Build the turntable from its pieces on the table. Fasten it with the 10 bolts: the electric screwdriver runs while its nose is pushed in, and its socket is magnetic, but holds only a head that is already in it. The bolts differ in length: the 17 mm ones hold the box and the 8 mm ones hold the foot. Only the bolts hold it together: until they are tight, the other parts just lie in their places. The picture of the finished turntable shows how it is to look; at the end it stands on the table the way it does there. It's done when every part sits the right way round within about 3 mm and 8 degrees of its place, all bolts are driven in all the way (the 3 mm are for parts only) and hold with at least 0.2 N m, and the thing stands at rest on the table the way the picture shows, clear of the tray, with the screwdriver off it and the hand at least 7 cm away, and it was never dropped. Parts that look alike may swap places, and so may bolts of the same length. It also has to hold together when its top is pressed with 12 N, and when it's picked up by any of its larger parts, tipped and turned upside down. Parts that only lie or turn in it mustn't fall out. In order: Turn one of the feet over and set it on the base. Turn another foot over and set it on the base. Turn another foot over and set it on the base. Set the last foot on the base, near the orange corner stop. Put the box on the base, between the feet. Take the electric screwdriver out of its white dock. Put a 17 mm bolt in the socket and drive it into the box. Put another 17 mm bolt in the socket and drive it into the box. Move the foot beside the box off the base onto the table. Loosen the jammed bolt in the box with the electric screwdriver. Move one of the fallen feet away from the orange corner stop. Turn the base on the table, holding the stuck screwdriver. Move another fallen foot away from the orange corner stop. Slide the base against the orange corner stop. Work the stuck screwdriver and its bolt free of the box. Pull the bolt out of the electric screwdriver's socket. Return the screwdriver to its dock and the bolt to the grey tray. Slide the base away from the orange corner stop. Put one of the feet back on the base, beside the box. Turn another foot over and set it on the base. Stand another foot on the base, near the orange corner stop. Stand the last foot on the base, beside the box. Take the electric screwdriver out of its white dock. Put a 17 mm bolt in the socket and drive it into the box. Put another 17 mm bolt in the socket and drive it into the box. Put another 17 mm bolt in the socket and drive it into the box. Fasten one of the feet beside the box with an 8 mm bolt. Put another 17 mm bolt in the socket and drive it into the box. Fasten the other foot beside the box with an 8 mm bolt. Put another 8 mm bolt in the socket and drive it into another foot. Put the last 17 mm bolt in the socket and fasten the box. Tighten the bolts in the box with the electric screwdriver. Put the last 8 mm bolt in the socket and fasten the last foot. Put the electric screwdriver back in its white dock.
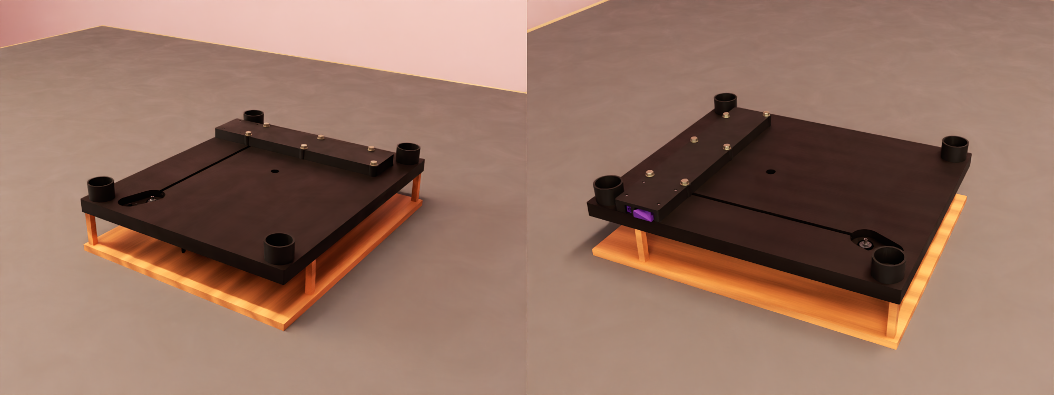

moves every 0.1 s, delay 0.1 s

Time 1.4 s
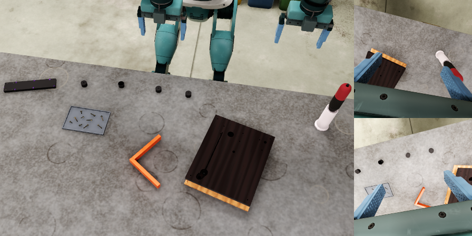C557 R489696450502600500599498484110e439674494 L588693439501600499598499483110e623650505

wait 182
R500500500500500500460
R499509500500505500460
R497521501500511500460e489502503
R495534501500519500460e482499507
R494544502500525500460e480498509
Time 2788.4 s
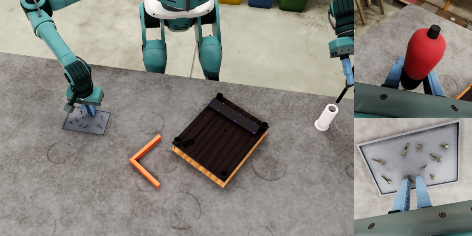C557 R427766426497600500401497515003e385702488 L631700407516550415402500482034e641697522

hold
hold
hold
hold
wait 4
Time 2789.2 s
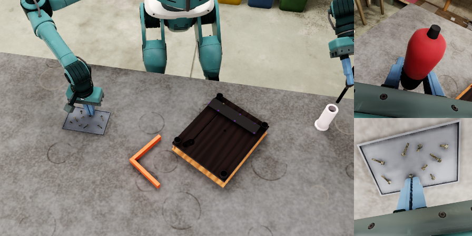C557 R427766426497600500401497515002e385702489 L631700407516550415402500482034e641697522

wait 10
R500493501
R500482501
R510476497497497498500
R523477492493493495500e502492497
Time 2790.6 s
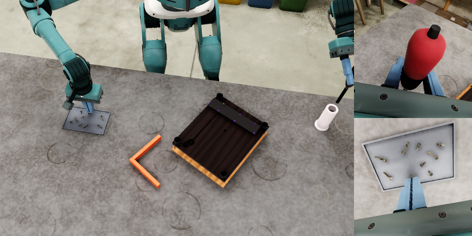C557 R428760426498600499401499514002e385701489 L631700407516550415402500482034e641697522

R538483488490489492500
R548490486487487490500
R553494484485486488500 L492499498500501500500
R555492484484485488500 L480495495500502500500
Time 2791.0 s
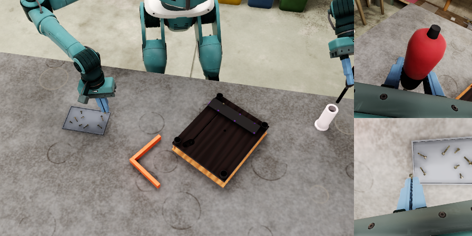C557 R448754420514597482401513494002e387700485 L630700406515550415402500482034e641696522

R555491485484485488500e509503488 L466493492500503500500
R556490485484485488500 L456492490500504499500
R556490485484485488500 L451491487500505499500
R557490485484485488500 L449491486500505500500
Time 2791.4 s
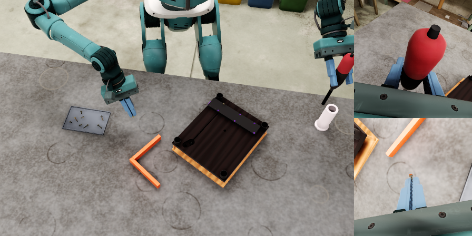C557 R472750414536586465409525467002e392703479 L612696402511551414401501488034e637695512

R556490486485485488500e517508482 L449493486500505501500e486494470
R555490487485485488500 L450493485499505500500
R554490487484485488500 L450492485499505500500
R553490487484485488500 L448491486500505500500
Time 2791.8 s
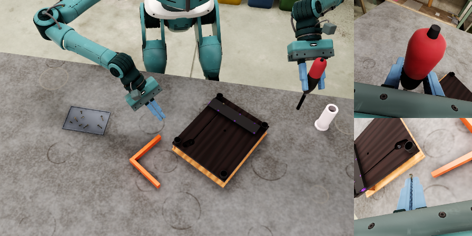C557 R496746408559569458425529441002e400707471 L590694395504550414400500496034e630693498

R553490487484486489500 L449492486500505500500
R555489487484486489500e530513481 L450492486500505500500e475490472
R555490488485485488500 L454493487500505500500
R554489489484485488500 L455494488499505500500
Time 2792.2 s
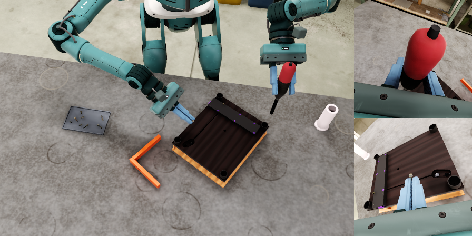C557 R517742403576550459442525422002e409712465 L570691389499551414400501502034e622690488

R553489488484486488500 L467501491499504500500
R554489488484486489500 L482509495
R553490489485485489500 L494512498
R550492490485486489500 L498509500
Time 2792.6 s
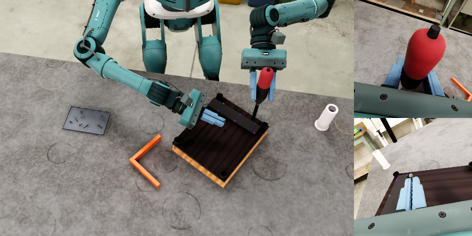C557 R543737398593524472469511406002e435729459 L558694386495550414400501506034e614690480

R540494492488489490500 L499505501
R529495495491492493500 L500505501
R517497497495495496500 L500504501
hold
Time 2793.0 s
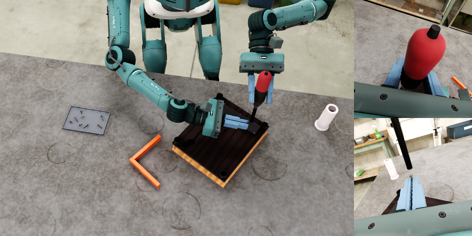C557 R557735395598510482482500402002e455734460 L558696386495550413400501507034e614691480

hold
R499499500
hold
hold
hold
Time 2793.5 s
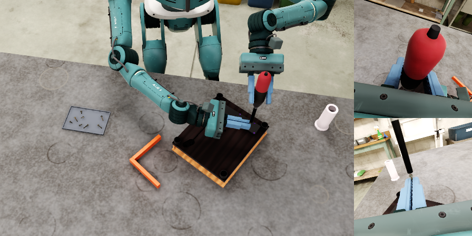C557 R557734395598510482482500402002e455734460 L558696386495550414400501506034e614692480

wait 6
L500500501
L499501501
L499502501
hold
L499500500
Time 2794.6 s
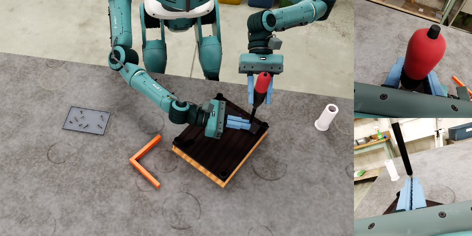C557 R557734395598510482482500402002e455734460 L557697386495550414400501507034e614692480

L500501500
L500502500
hold
L500501500
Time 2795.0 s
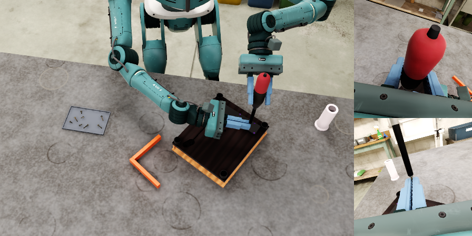C557 R557735395598510482482500402002e455734460 L557698386495550414400501506034e614692480

hold
R500499500499500500500
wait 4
L500501500
L500504500
R500498501500500499500 L500506500
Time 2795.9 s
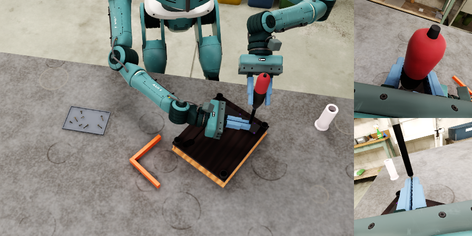C557 R557735395598511482482499402002e455734460 L557698386495550414400501506034e614693480

L500507500
L500507500
L500507500
L500506499
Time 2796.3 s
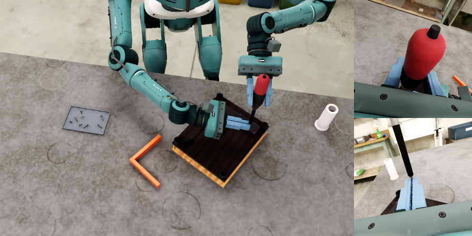C557 R557735395598511482482500402002e455734460 L557699386495550413400501506034e614693481

L500506499
R501497500500500497500
R501497500499500492500
R501497500498500489500 L499503500
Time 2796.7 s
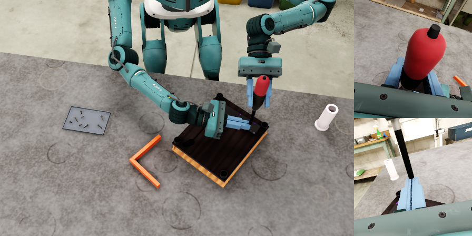C557 R557735395598510482482500402001e456734460 L558700386495550413400501506034e614694481

R500498500499500492500 L499500500
L499498500
hold
hold
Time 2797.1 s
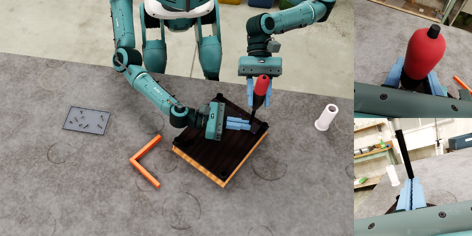C557 R557734395598499482482500402001e458738462 L557699386495550413400501506034e614693480

hold
hold
L500501501
hold
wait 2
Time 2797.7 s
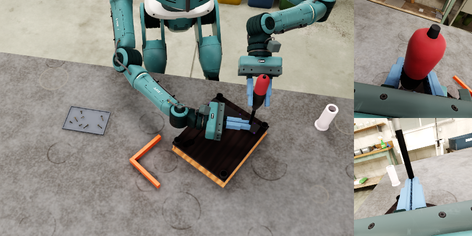C557 R557735395598500482482500402001e458738462 L557699386495550413400501506034e614693481

hold
hold
R500498500
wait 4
R500499500500500500514
R500499500500500500510
hold
